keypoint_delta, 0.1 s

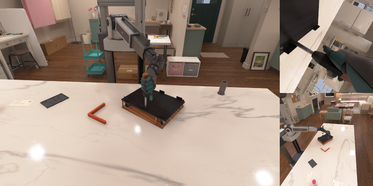R -13 379 649, -84 28 -46, 50 5 -87, 0, tips 65 96 79, 21 40 86, 5 32 79, -11 31 74, -28 38 72. Base. Camera 573, 0 52 86, 100 1 0

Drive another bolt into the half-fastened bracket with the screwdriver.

R500504501500499500500499500t499499502i500499494m500500493r500500495l500500498 B500500500
